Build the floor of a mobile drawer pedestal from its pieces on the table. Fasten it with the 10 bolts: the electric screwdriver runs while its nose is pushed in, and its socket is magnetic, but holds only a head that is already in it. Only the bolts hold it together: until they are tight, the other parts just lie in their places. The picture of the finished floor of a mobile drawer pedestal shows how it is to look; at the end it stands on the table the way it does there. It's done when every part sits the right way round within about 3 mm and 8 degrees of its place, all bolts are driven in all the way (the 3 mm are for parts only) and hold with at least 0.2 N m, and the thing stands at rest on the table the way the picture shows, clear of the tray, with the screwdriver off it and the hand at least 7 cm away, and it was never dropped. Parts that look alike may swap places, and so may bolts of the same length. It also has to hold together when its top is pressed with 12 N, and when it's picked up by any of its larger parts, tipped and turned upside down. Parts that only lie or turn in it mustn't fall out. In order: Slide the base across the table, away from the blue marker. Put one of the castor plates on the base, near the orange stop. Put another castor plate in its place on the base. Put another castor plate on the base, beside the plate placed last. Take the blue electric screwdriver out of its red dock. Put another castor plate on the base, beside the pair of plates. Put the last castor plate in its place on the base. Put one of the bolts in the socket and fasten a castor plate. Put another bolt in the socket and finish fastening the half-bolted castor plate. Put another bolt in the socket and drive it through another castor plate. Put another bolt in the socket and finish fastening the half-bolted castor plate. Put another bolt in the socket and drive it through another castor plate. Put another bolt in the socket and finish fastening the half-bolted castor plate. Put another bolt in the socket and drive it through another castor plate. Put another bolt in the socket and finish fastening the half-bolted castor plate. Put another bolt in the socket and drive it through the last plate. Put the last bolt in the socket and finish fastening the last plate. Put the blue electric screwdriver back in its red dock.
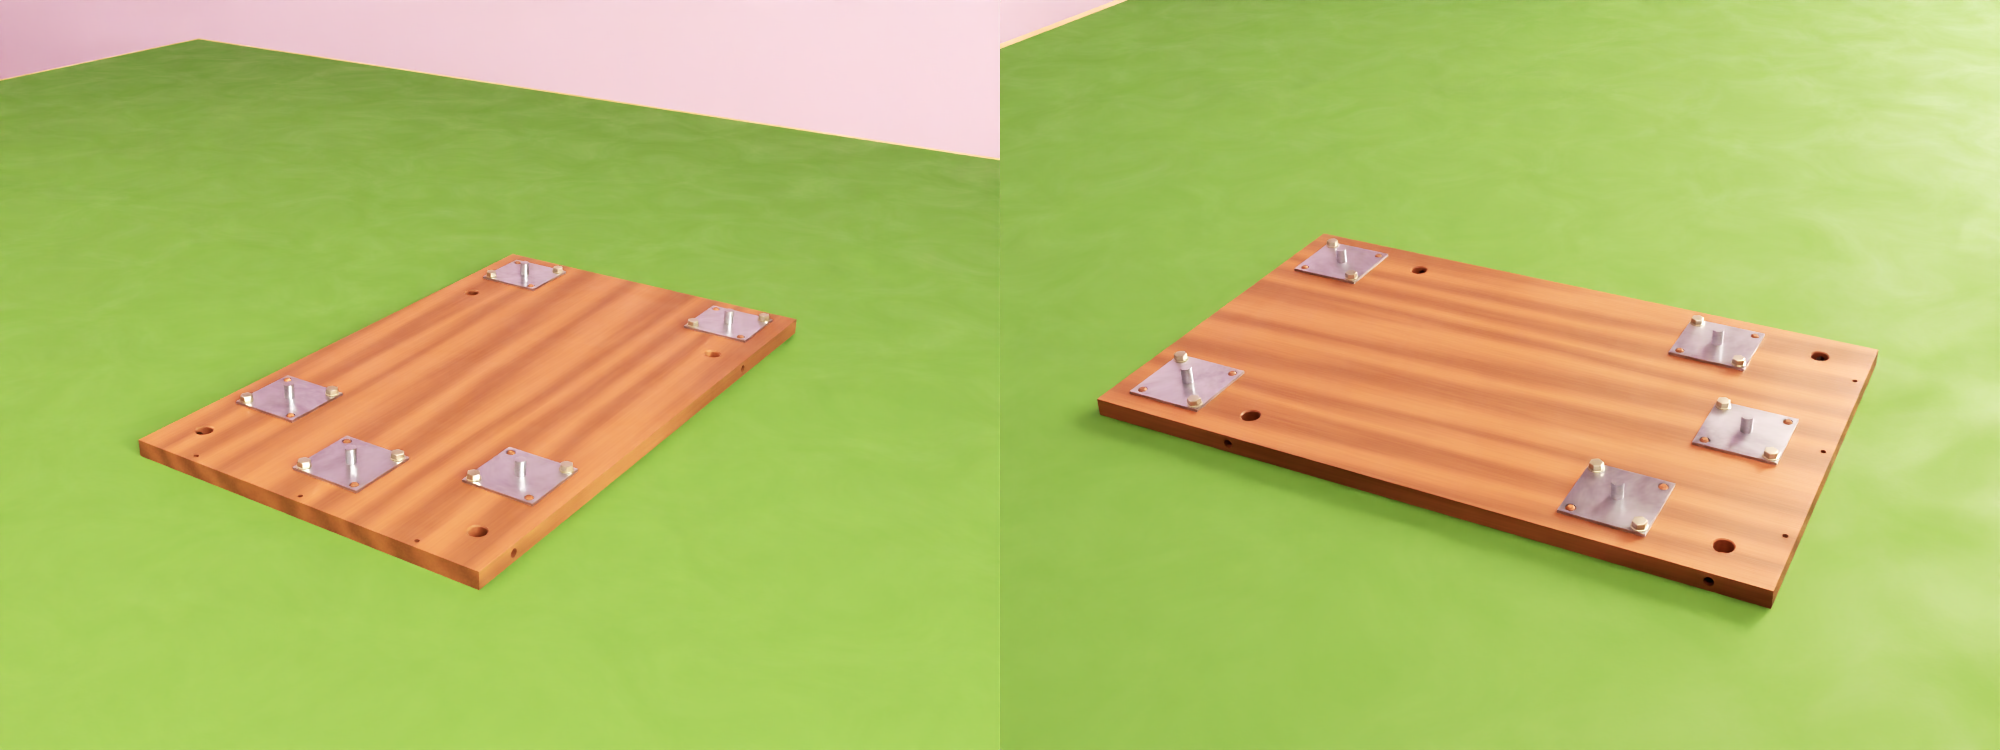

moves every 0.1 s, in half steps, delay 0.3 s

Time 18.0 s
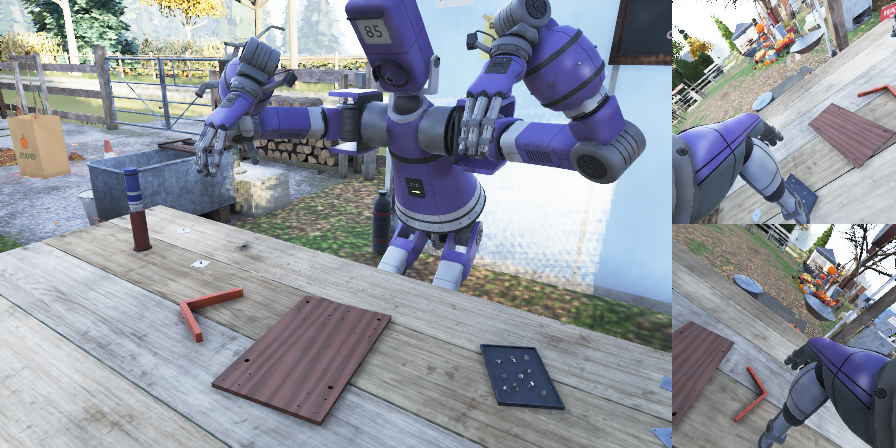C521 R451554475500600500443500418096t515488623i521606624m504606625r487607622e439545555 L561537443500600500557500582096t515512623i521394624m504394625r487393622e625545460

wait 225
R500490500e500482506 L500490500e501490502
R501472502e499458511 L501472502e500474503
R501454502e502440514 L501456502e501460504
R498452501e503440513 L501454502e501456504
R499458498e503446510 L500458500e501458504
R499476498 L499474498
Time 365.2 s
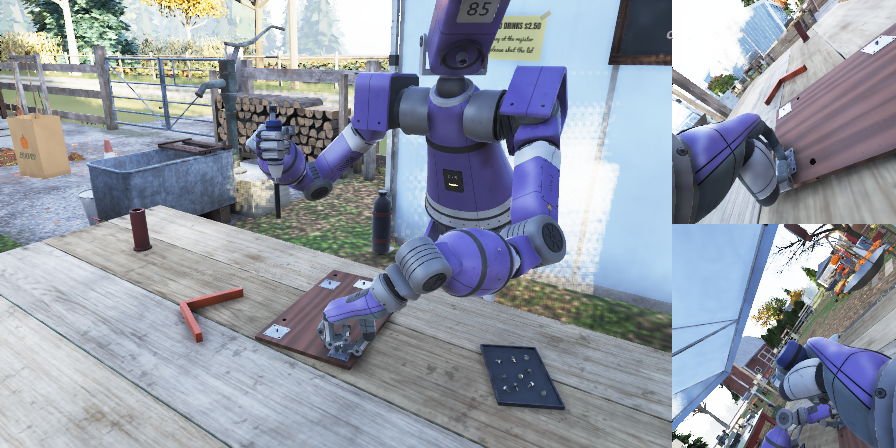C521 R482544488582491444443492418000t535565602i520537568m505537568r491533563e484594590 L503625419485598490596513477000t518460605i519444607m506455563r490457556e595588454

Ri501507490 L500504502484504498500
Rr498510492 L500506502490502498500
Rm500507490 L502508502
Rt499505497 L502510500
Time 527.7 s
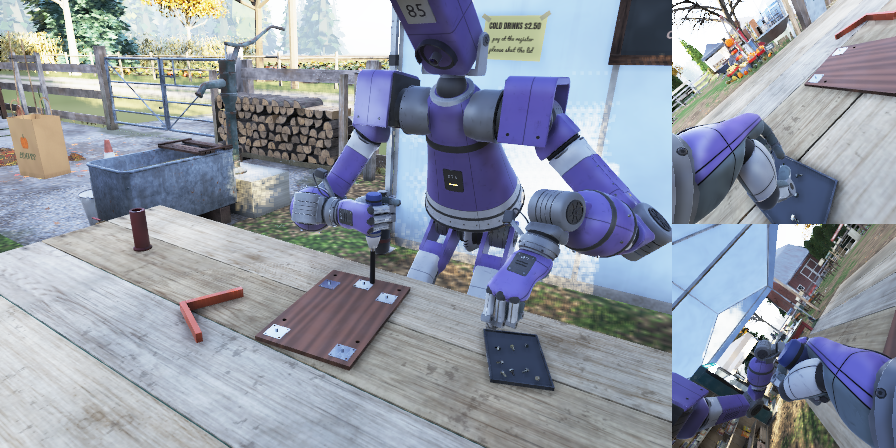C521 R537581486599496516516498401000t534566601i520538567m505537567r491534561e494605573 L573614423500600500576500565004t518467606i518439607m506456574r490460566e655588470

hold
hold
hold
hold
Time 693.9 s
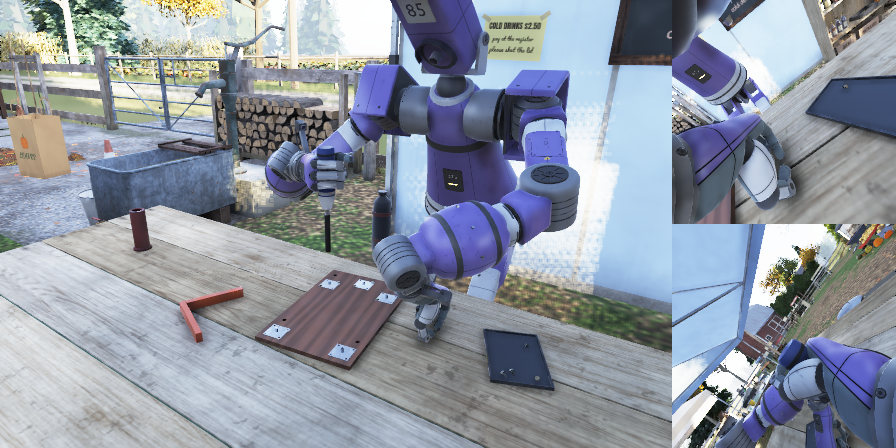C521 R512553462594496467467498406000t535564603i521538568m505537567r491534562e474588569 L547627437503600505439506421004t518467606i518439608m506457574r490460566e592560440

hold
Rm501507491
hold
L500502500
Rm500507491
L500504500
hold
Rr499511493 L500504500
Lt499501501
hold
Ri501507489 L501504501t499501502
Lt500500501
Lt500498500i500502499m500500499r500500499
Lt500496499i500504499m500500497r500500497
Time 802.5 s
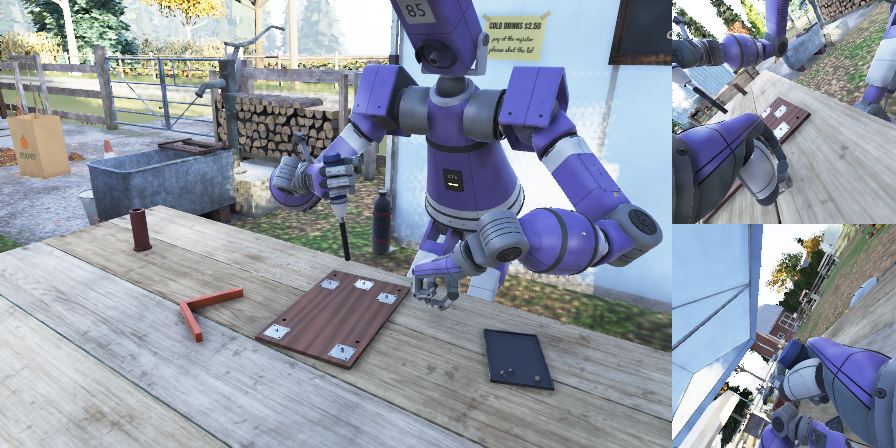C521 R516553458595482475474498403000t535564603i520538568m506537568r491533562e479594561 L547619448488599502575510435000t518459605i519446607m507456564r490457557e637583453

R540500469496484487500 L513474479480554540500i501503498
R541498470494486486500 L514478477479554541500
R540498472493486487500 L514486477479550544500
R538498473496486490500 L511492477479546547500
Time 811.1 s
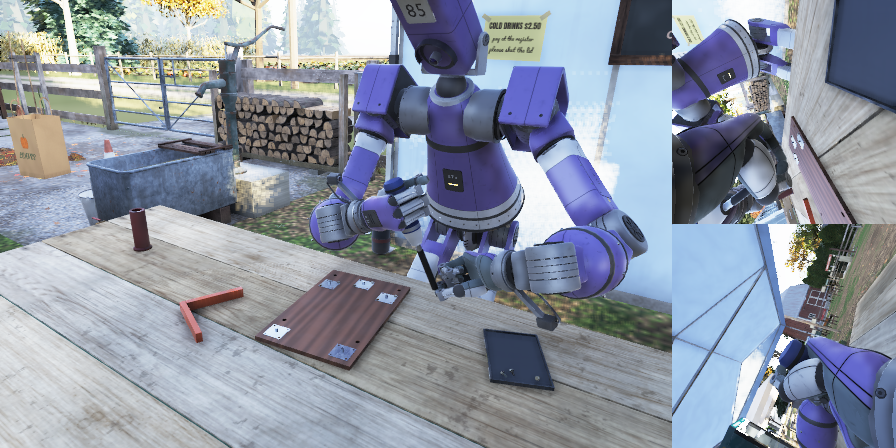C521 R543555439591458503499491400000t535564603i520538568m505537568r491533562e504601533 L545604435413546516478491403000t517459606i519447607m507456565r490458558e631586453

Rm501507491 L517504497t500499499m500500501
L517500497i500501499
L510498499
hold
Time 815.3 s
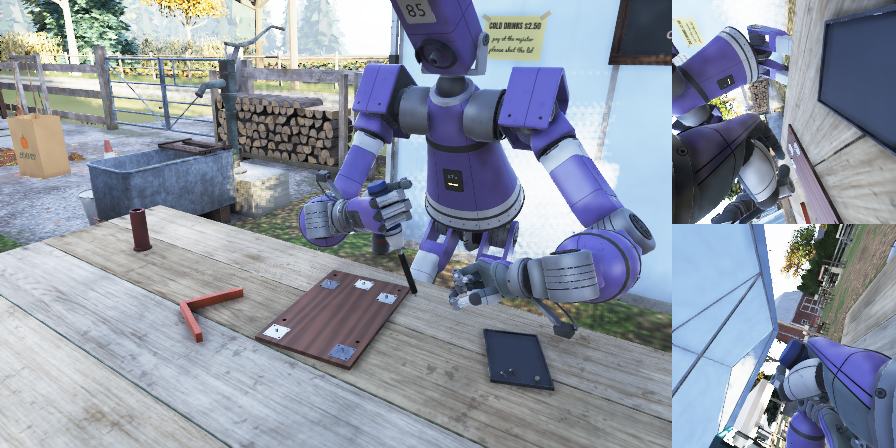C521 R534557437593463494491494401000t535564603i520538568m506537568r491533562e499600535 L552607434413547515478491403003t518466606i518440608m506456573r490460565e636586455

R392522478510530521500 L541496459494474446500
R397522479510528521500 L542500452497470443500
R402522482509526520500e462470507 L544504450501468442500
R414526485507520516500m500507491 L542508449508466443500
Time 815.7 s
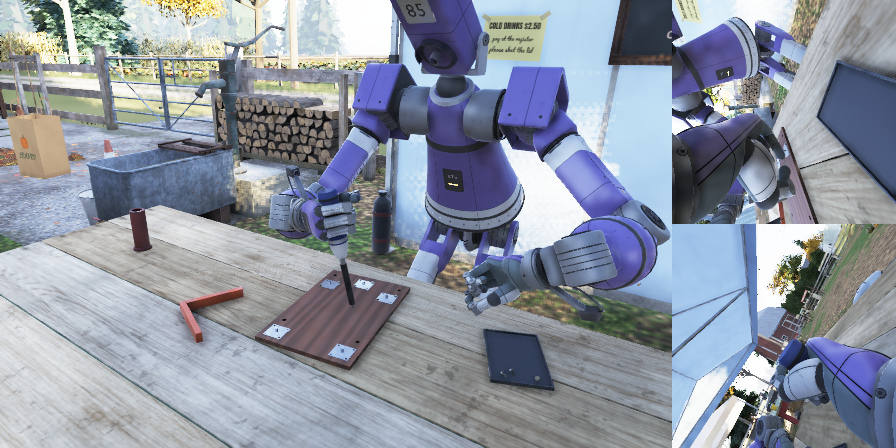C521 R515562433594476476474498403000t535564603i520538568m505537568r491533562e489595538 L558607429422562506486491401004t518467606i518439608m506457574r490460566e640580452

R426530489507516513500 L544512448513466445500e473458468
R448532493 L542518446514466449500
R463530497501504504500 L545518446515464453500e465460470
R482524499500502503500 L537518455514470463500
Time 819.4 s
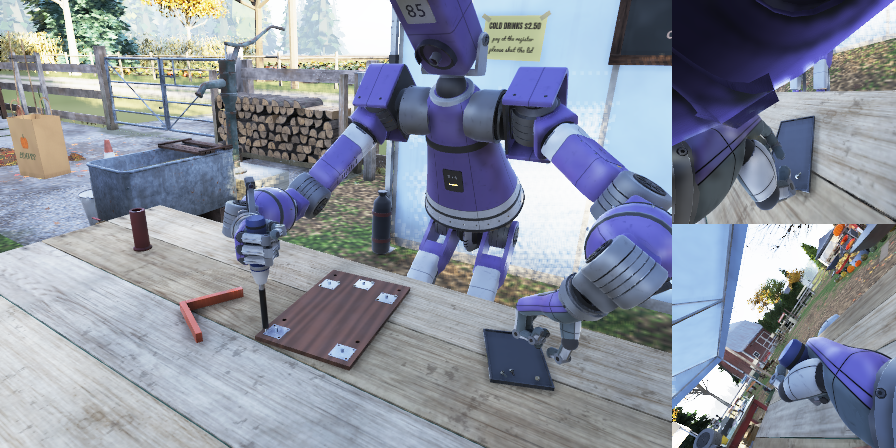C521 R482576426587495452452499413000t535564603i520538568m506537568r491533562e483590538 L582614404500600500537500407004t518467606i518439608m506457574r490460566e627564440

Ri500507489
R500504500
R500506500
R500498500m499507491
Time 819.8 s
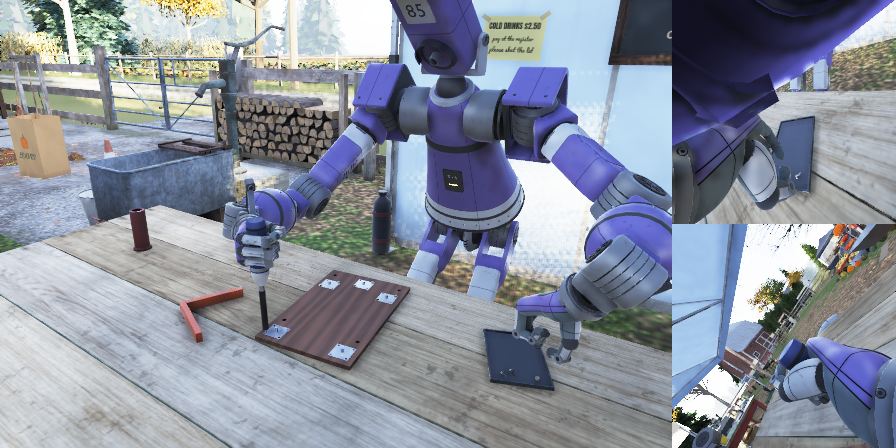C521 R482577427587495452452499413000t535564603i520538568m506537568r491533562e483590538 L582614404500600500537500407004t518467606i518439608m506457574r490460566e627564440

hold
hold
hold
hold
Ri501507489
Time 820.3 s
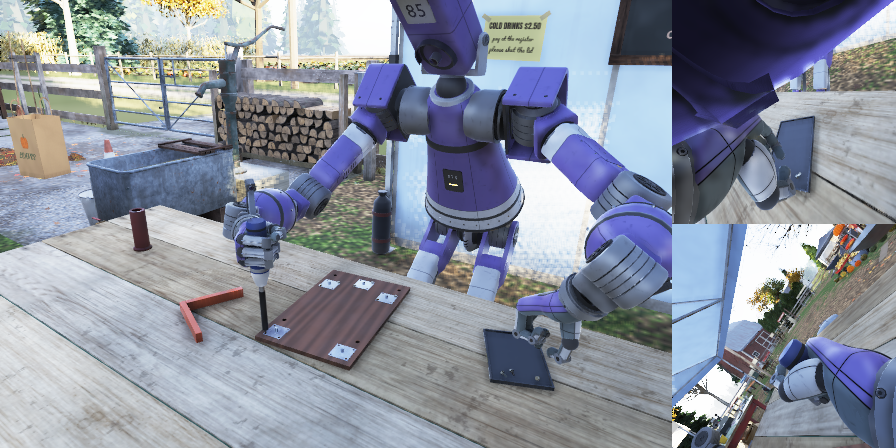C521 R482577427587496452452499413000t535564603i520538568m505537568r491533562e483590538 L582614404500600500537500407004t518467606i518439608m506457574r490460566e627564440

hold
Rm500507490
hold
hold
hold
Rm501507491
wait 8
Rm500507490
hold
hold
Ri502507489
Rm499507491
R499500501
Ri501507489
hold
R499500501
R499500499
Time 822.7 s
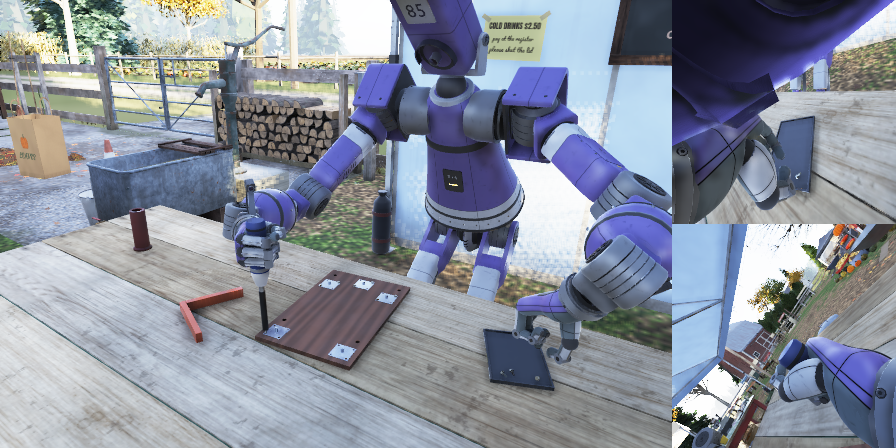C521 R482577427587495452452499413000t535564603i520538568m505537568r491533562e483590538 L582614404500600500537500407004t518467606i518439608m506457574r490460566e627564440

hold
R500500500m500507491
R500500503
R501500501
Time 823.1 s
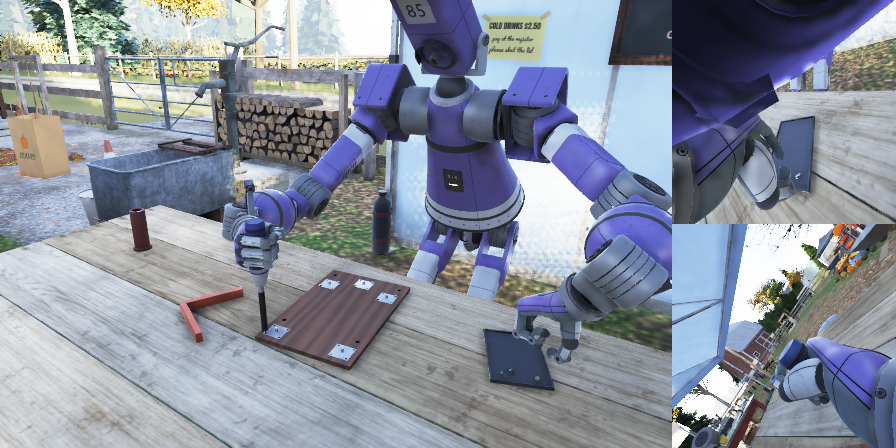C521 R482578427587495452452499413000t535564603i520538568m505537568r491533562e483590538 L582614404500600500537500407004t518467606i518439608m506457574r490460566e627564440

hold
Ri500507489
R500500500m501507490
hold
hold
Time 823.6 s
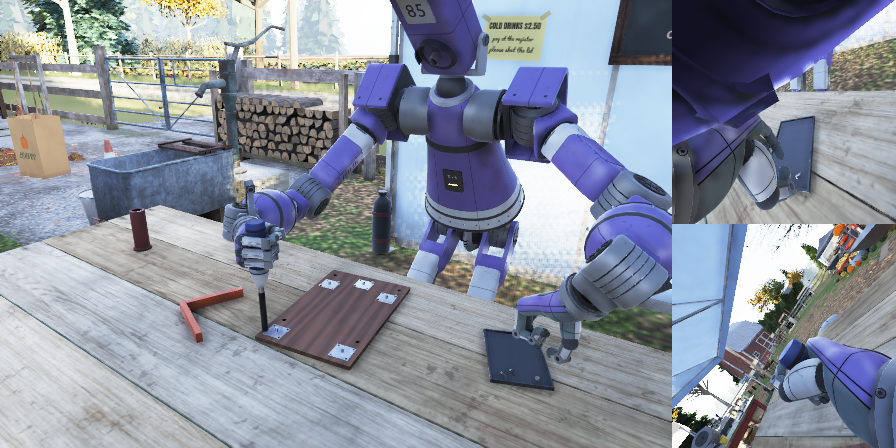C521 R482578427587495452452499413000t535564603i520538568m505537568r491533562e483590538 L582614404500600500537500407004t518467606i518439608m506457574r490460566e627564440

hold
Ri501507489
Re530516482
R500498500501500501500
R501506499m500507491
R500512500
R501518501
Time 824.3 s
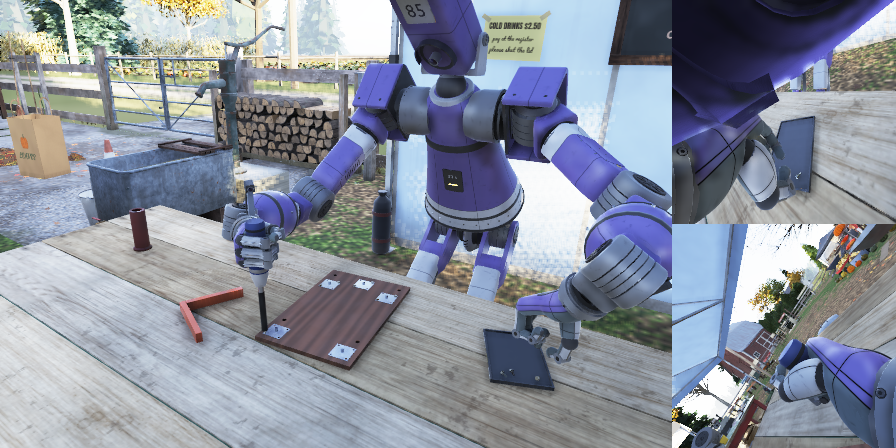C521 R482578427587495452452499413000t535564603i520538568m506537568r491533562e486591537 L582614404500600500537500407004t518467606i518439608m506457574r490460566e627564440

R500524500
hold
R499518501r498510491
Rm499507490
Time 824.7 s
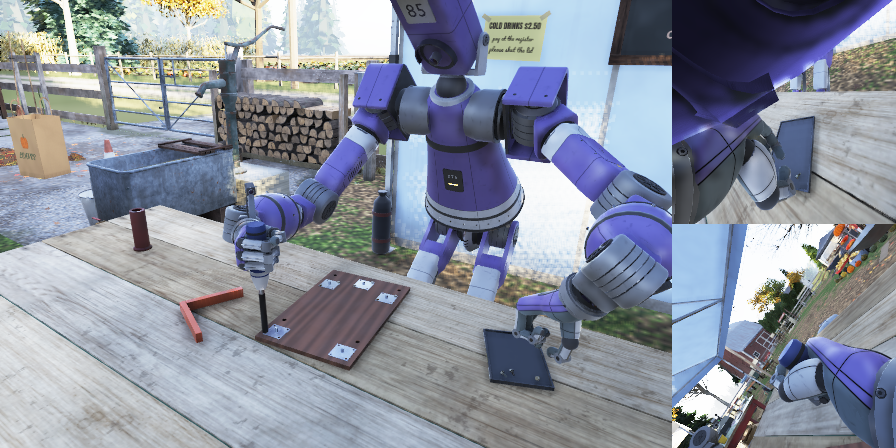C521 R482579427587496452452499413000t535564603i520538568m506537568r491533562e488592535 L583614404500600500537500407004t518467606i518439608m506457574r490460566e627564440

hold
R497516500
Rr499510491
hold
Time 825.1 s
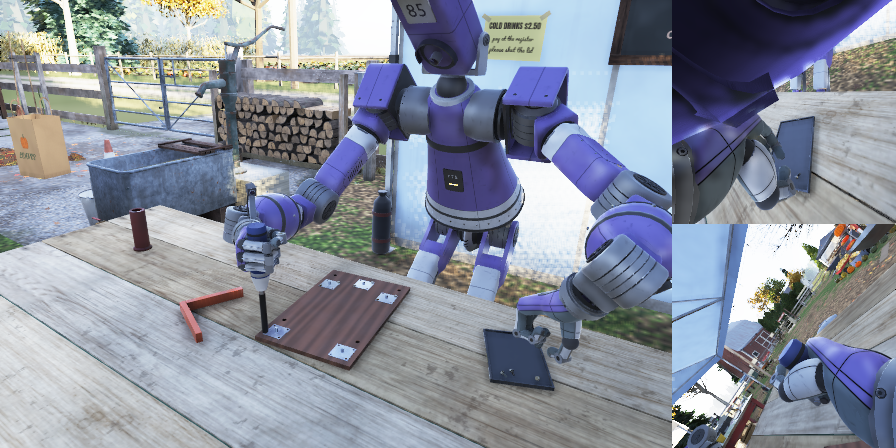C521 R482580427587497452452498413000t535564603i520538568m506537568r490533562e488593535 L583614404500600500537500407004t518467606i518439608m506457574r490460566e627564440

hold
hold
hold
hold
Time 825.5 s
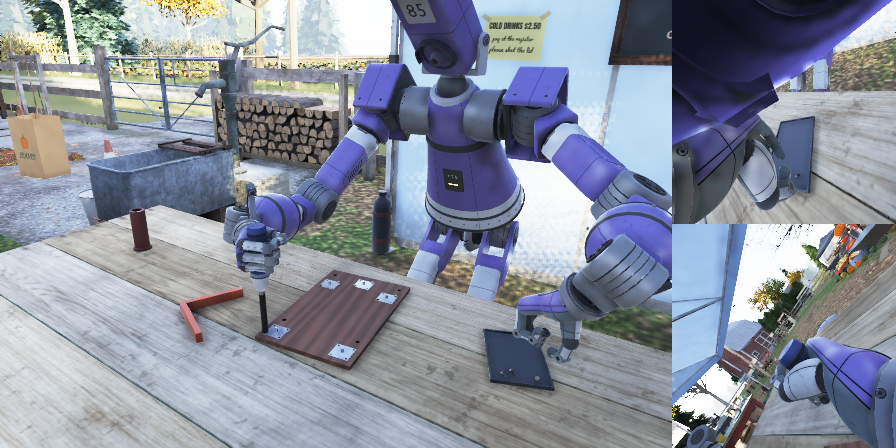C521 R482580427587497452452499413000t535564603i520538568m505537568r490533562e488593535 L583614404500600500537500407004t518467606i518439608m506457574r490460566e627564440

hold
hold
hold
Rm500507491
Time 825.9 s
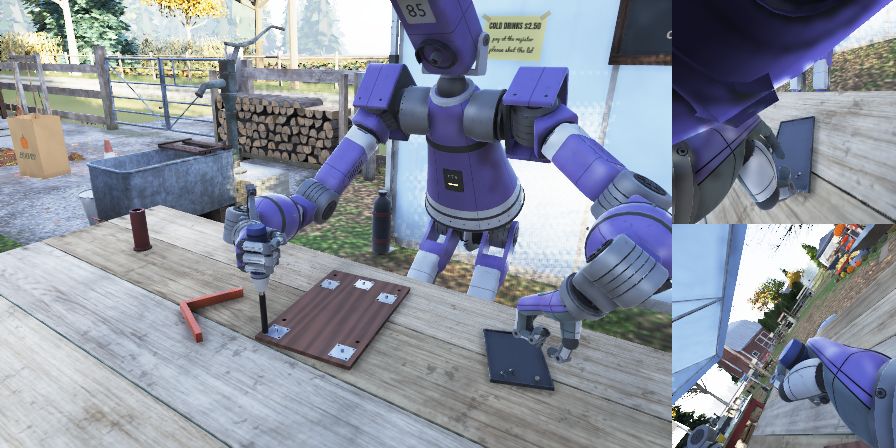C521 R482580427587497452452499413000t535564603i520538568m505537568r490533562e488593535 L583614404500600500537500407004t518467606i518439608m506457574r490460566e627564440

R497516503
Rr500511492
hold
R497514500
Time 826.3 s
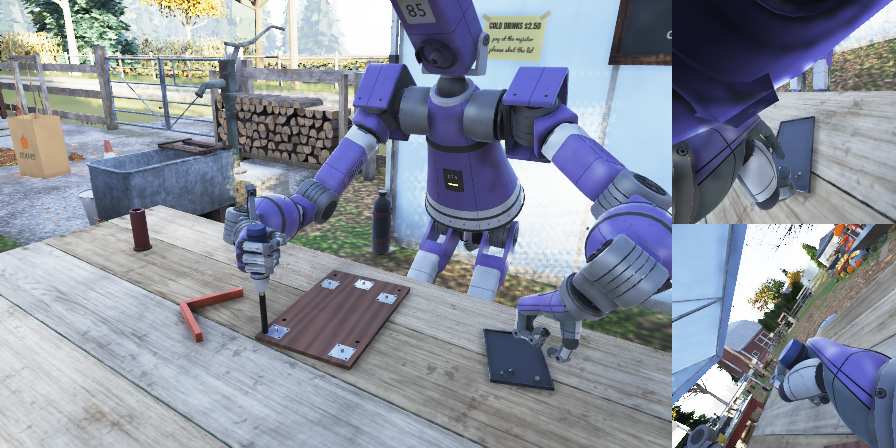C521 R482580427587496452452499413000t535564603i520538568m505537568r490533562e488593535 L583614404500600500537500407004t518467606i518439608m506457574r490460566e627564440

R497514500
R497514500r499510491
hold
R497516500
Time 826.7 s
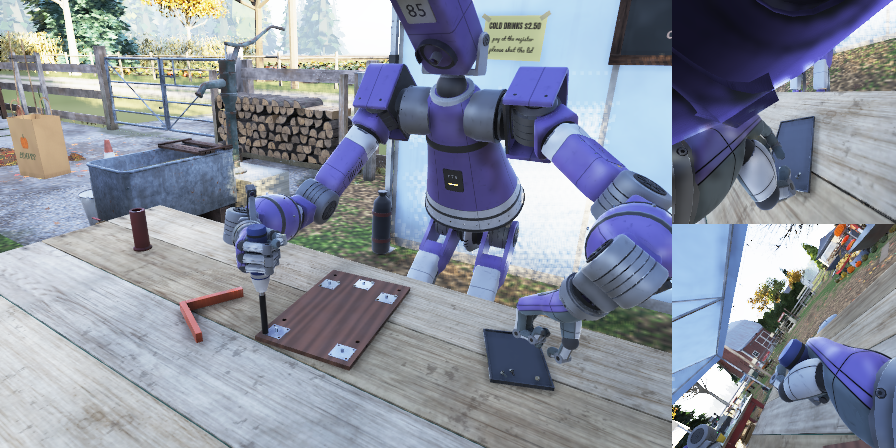C521 R482581427588497452452498412000t535564603i520538568m505537568r491534562e488593535 L583614404500600500537500407004t518467606i518439608m506457574r490460566e627564440

hold
Ri501507490
Rt499502499r498511492
hold
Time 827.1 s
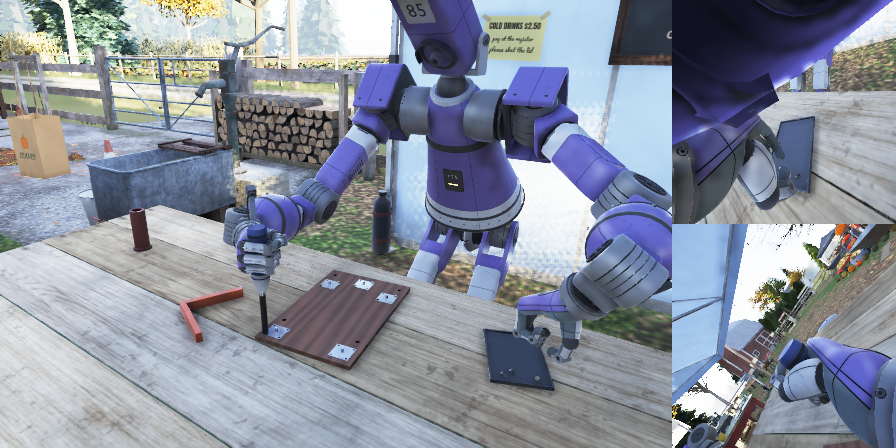C521 R482581427588497452452498412000t535564603i520538568m505537567r491533562e488593535 L583614404500600500537500407004t518467606i518439608m506457574r490460566e627564440

Rt499503498
hold
Re549520470
Rt499504498
hold
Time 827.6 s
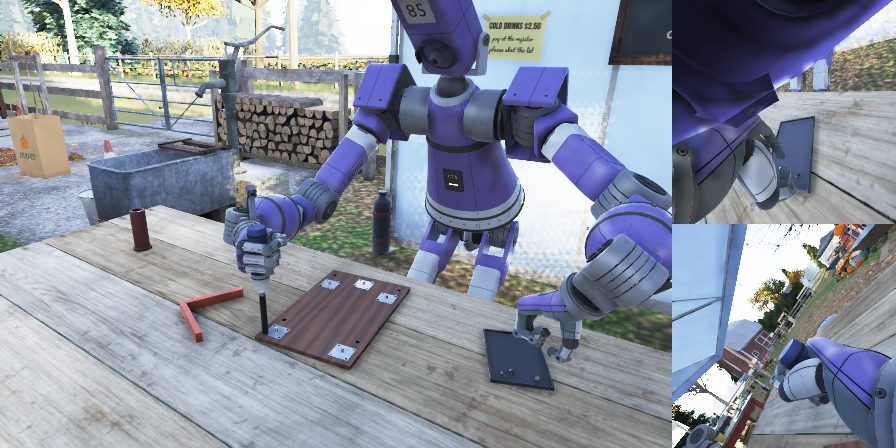C521 R482581427588497452452499412000t535564603i520538568m505537568r490533562e488593535 L583614404500600500537500407004t518467606i518439608m506457574r490460566e627564440

Rt499502499
hold
hold
Ri500507490
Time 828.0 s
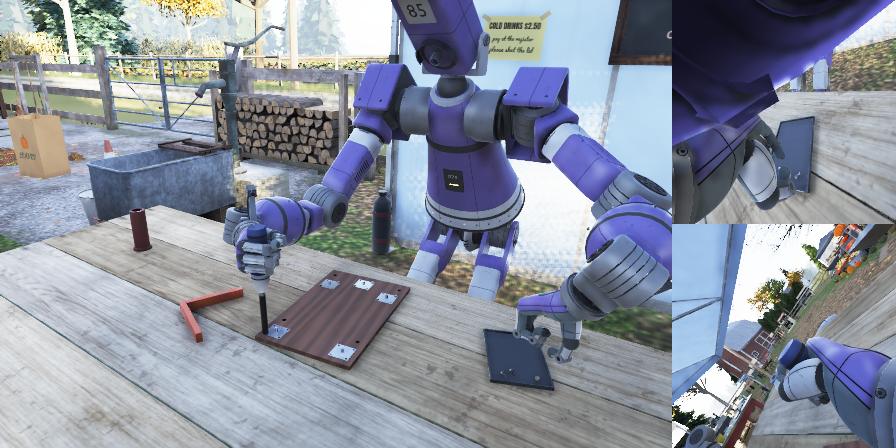C521 R482581427587497451451499413000t535564602i520538568m505537568r490533562e494595531 L583614404500600500537500407004t518467606i518439608m506457574r490460566e627564439

Rt499503498
Rr499510491
hold
Rt499504498
hold
hold
hold
Rt499504497
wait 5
Rt499504497
Ri501507490
hold
hold
hold
hold
Ri501507489r500511492
Rt499504498
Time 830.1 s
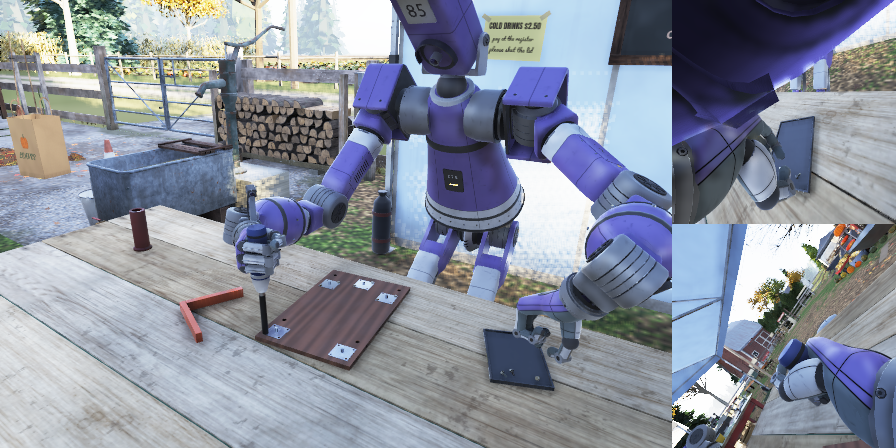C521 R482581427587497452452499413000t535565602i520538568m505537568r491533562e494595531 L583614404500600500537500407004t518467606i518439608m506457574r490460566e627564440

hold
hold
Rt499503499r499510491
Rt500501499
Rt500501499
Rr498510491
Rt499502499
hold
hold
hold
Rt499503498
hold
Rt498503498
hold
Rt498504498
hold
hold
Rt499504497
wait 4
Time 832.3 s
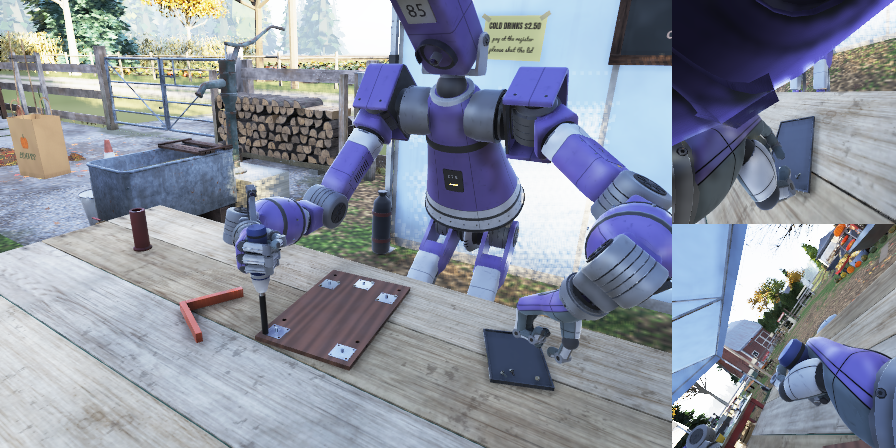C521 R482581427587497452451499413000t534565602i520538568m506537568r490533562e494595531 L583614404500600500537500407004t518467606i518439608m506457574r490460566e627564440

hold
Rt499504497
Ri500507489r499511492
hold
hold
Rt499504498
hold
hold
hold
hold
Rr499510491
Rt499505497
Ri501507489
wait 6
R499514501501500499500
R504514496506500503500 L499506499500498500500
R514514489510500510500e490496507 L499512499500496500500
R528520477516500518500e480490509 L497526500499492499500
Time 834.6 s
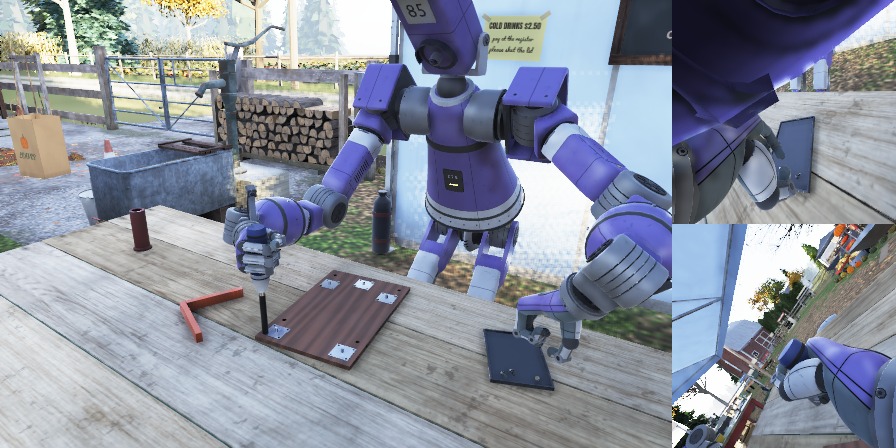C521 R482581427587497452451499413000t534565602i520538568m506537568r491533562e494595531 L583614404500600500537500407004t518467606i518439608m506457574r490460566e627564440

R538528470521500527500 L496538501497488497500
R541534467526500531500 L497546500497488497500
R540536469526500528500i501506489 L499544499496490499500
R531530474521502524500 L499534499497494500500
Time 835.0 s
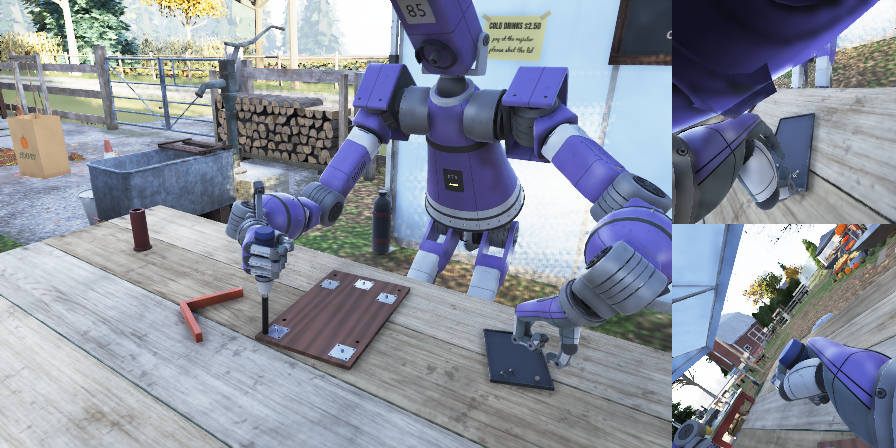C521 R487583423587509452452501412000t534565602i520538568m505537568r491533562e492594532 L582617404501600499541499409004t518467606i518439608m506457574r490460566e628565440

R524524479516502518500 L497524500
R516510487508500508500 L497514500500498500500
R511498491 L500510500
R507484496499500499500t499505496 L501506499
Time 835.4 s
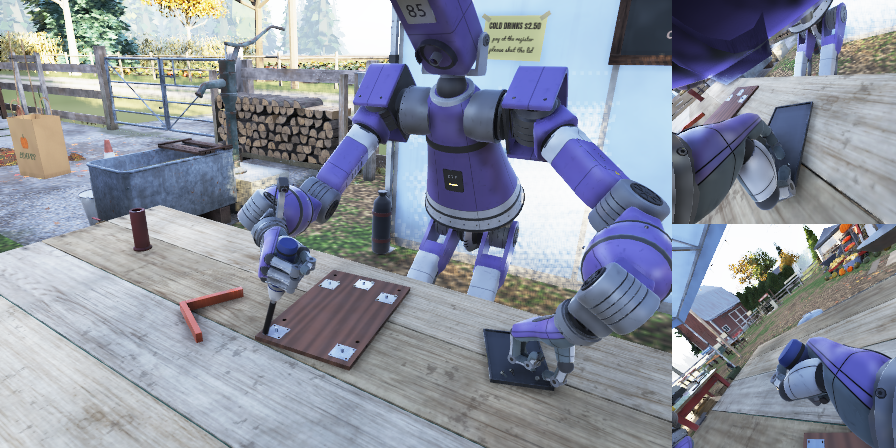C521 R494588417583533455451505413000t534565602i520538568m505537568r491533562e489590529 L582625404502600497547497412004t518467606i518439608m506457574r490460566e628568441

R506474497497502497500
R503480497497502497500
hold
R500498500
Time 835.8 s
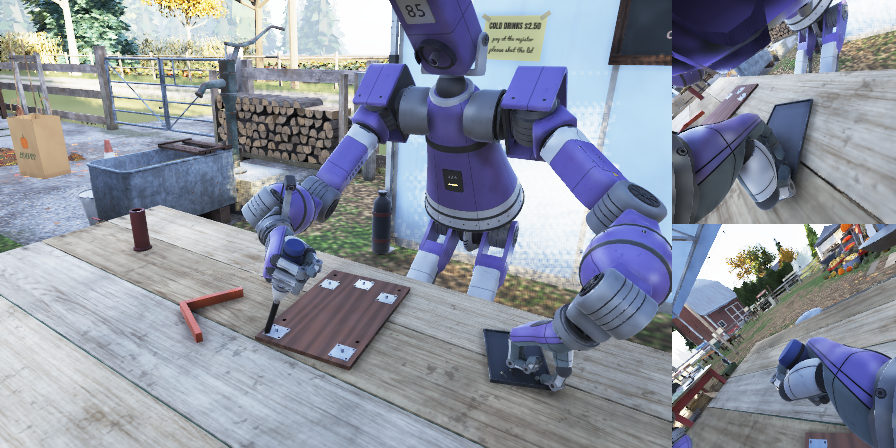C521 R496587416582535456451505413000t535565602i520538568m505537568r491533562e489589528 L582627404502600497547497412004t518467606i518439608m506457574r490460566e628569442

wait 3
Rt499504497
Li499500500
hold
Rt498504498 Lt499501501
L500504500
hold
Lt500498499i500502499m500500499r500500499
Lt501496498i501504498m500500497r500500497
hold
Lt500497499m500500497r500500497
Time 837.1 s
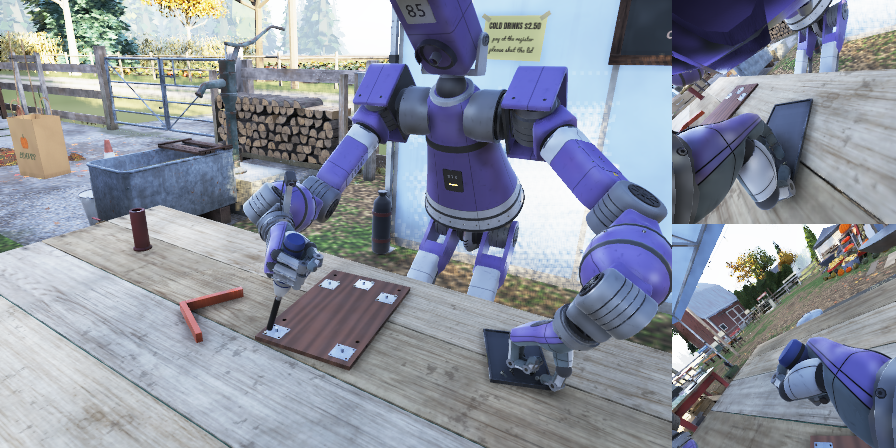C521 R496585416583534455450505413000t534565602i520538568m505537568r491533562e490589528 L582627404502600497547497412004t517467606i518439607m506457574r490460566e628569442

Rt499504497 Li500501500m500500497r500500497
Rm500507490 L500504500m500500497
Lt500499500i500501501m500500497r500500497
Lt500499500m500500497r500499497
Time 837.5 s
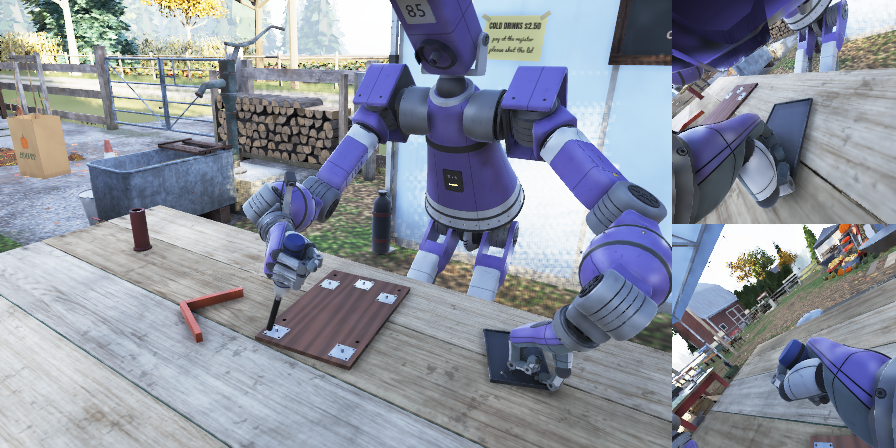C521 R496585415583534455450505413000t534565602i520538568m505537568r491533562e489589528 L582627404502600497547497412000t518463604i519443605m506457571r490460563e627569442

Li500501501m500500497
Lt500498500i500501501m500500497r500499498
Lm500499498r500499499
L503504500i500501501m500499498r500499499
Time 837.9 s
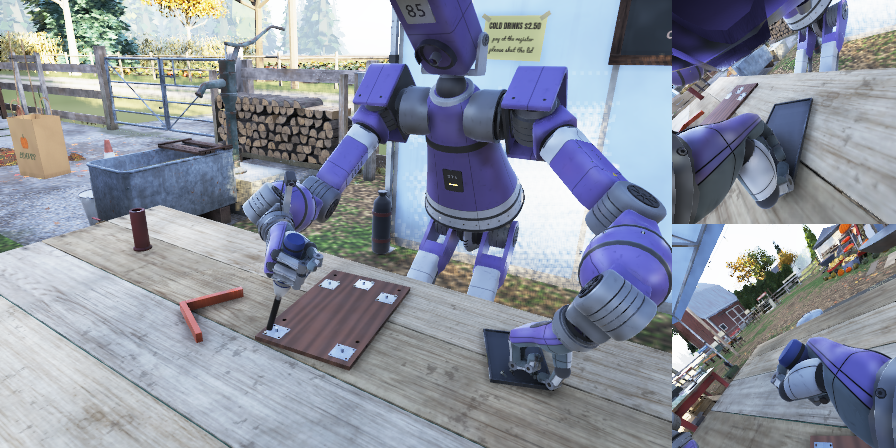C521 R496585416583534455450505413000t534565602i520538568m505537568r491533562e489589528 L582627404502600497547497412000t518462604i519444605m506456567r490459559e627569442

Rr499511492 Lt500499500r500499499
Lt500499500i500501501
L501504499i500501501
Lt500498500
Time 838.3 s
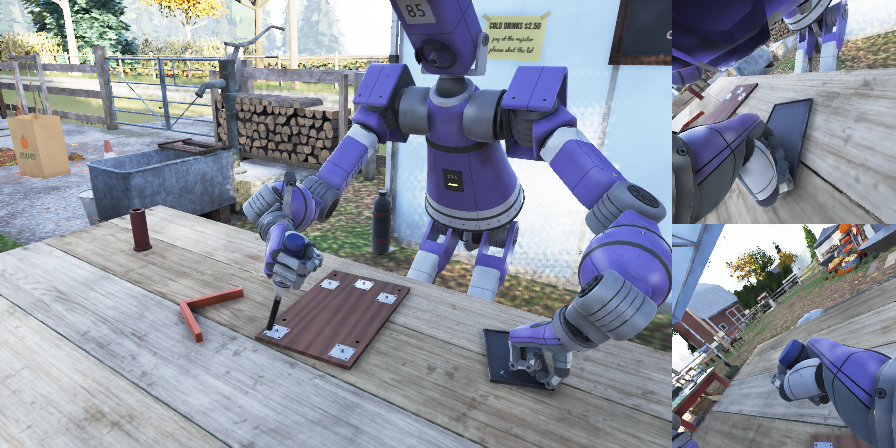C521 R496585416583534455450505413000t534565602i520538568m505537568r491533562e490589528 L582627404502600497547497412000t518460604i519445605m506456564r490458557e627569442

hold
Ri501506488 Li500501501
hold
Li500502500
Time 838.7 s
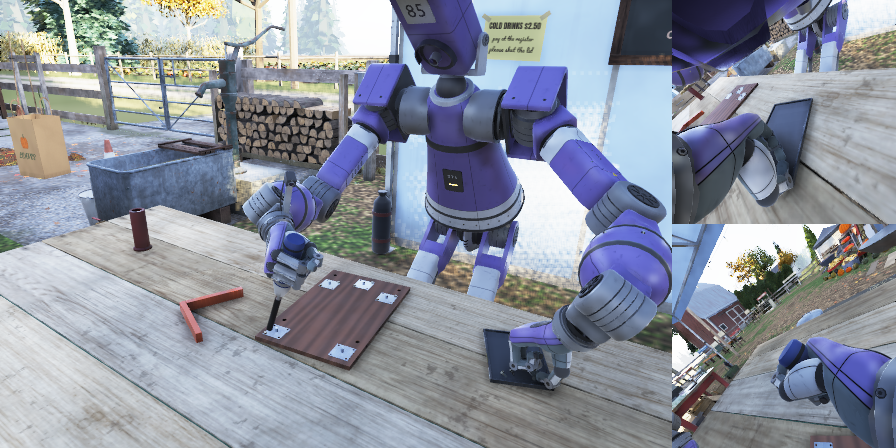C521 R496585416583534455450505413000t534565602i520538568m505537568r491533562e490589528 L582627404502600497547497412000t518460605i519446605m506455564r490458557e627569442

Rt499505498 Lt500498499e479540516
hold
hold
Lt500497499
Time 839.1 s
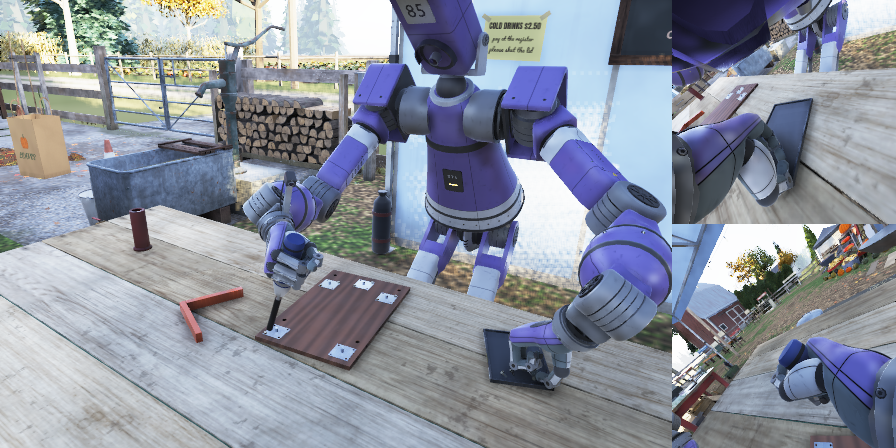C521 R496585416583534455450505413000t534565602i520538568m505537568r491533562e490589528 L582627404502600497547497412000t518460605i519446606m506455564r490458557e627569442

hold
Rt499505496m500507491r500511492
hold
hold
Rt499505496
hold
hold
Rr499510491
Li500501501
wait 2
R501498501501498501500 L503504500
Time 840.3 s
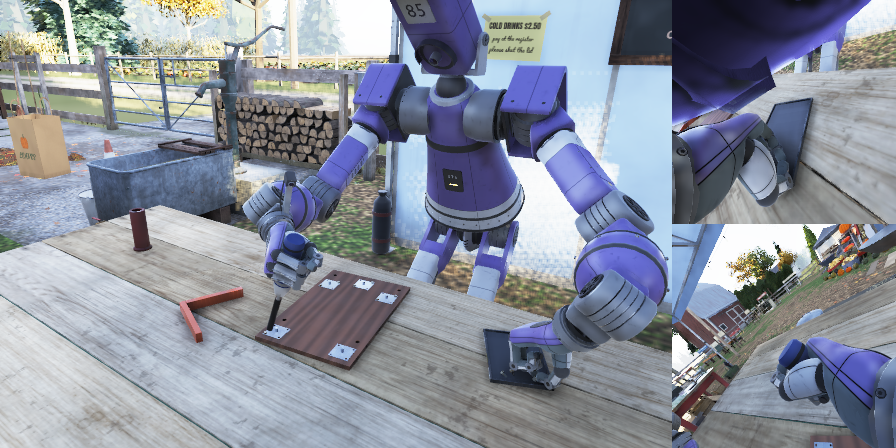C521 R496585416583534455450505413000t535566602i520538568m505537568r491533562e490589528 L582627404502600497547497412000t518460605i519446606m506456564r490458557e625574444

R504496501500498500500r498511492 L503502500
R513488507497494494500 L503496500t500496498
R523480514496490487500 L501490501i500502500
R534468523491486480500e504512510 L500480503499502501500
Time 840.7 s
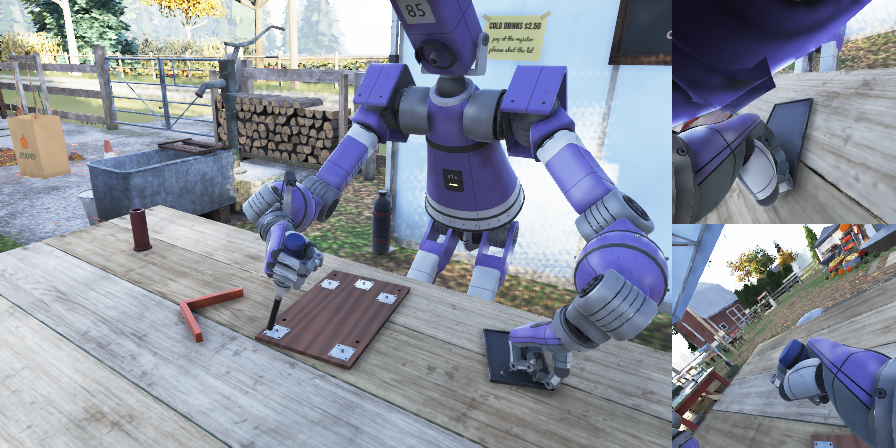C521 R497585416583534456451505413000t535566602i520538568m505537568r491533562e489589528 L582627404502600497547497412000t518460606i519446606m506456564r490458557e625574444

R545460531489482475500t498504497e497512517 L497470506497504503500i501503499e518484496
R551456534487478470500 L487464516494512508500
R555450535486476469500e509514511 L479460527490520518500
R558450535484476467500e510514510 L469462540486530528500i500503498
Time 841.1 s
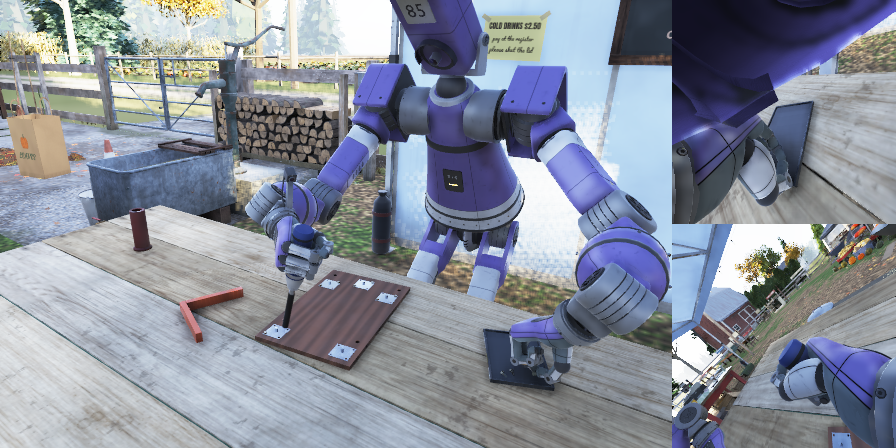C521 R502580419589522461459506409000t535566602i520538568m505537568r490533562e490590529 L582624404501600497546496411000t517459605i519446607m506456564r490458557e626574444

R557448534484476468500r500510491e509512508 L462460547483536537500
R559450534486476466500i501507489e513512504 L455462554483540542500
R559450534486476466500 L455468554486540548500
R558450532486476469500e524514499 L456476552489540554500t501497499
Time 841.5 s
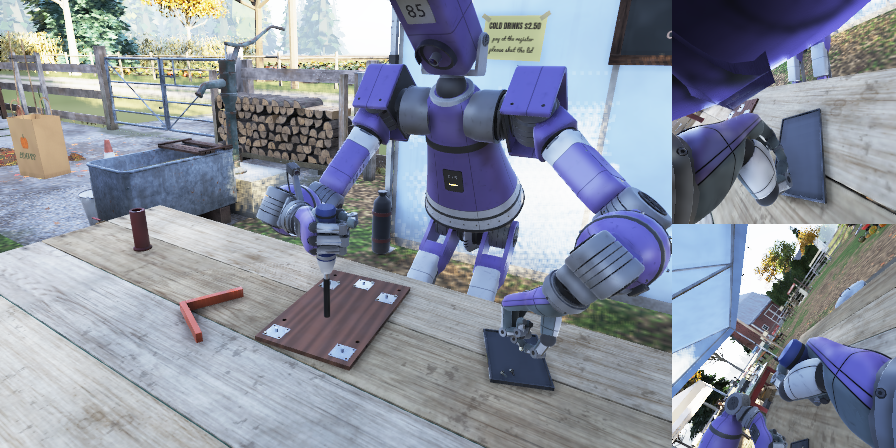C521 R514569427597496475475504403000t534565601i520538568m505537568r490533562e492593532 L576616410485598489532494405000t517459605i519446607m506456564r490458557e633573445

R557456531486478472500e523512497 L458484551493538555500
R554464525487482476500t499504498 L456492550497538557500
R550474521491486480500r499511492 L456498547503536557500
R544486513494490489500 L458502542506532554500
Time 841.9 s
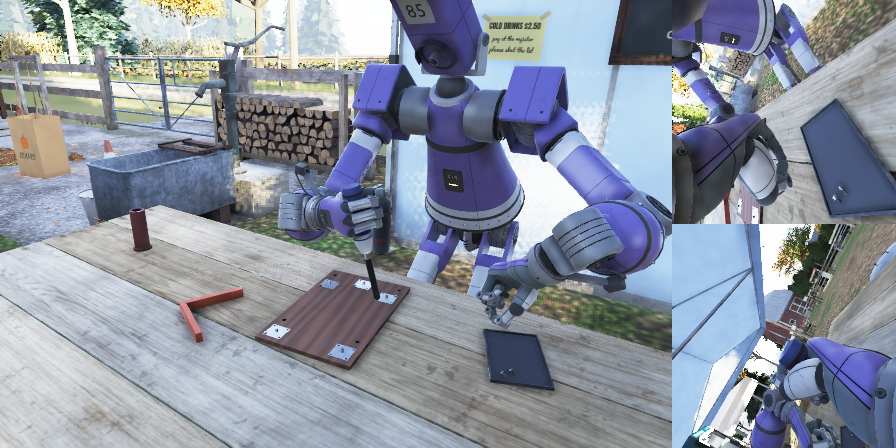C521 R526558435596471493492498400000t534565601i520538568m505537568r491533562e496597532 L565609421449585489506491401000t517459605i519446607m506456564r490458557e639576449

R538498507497494494500 L459504538507528547500
R531504503 L460502528506520534500
R530506501 L462502521506514523500
R527506501t499505497 L469500511503506511500
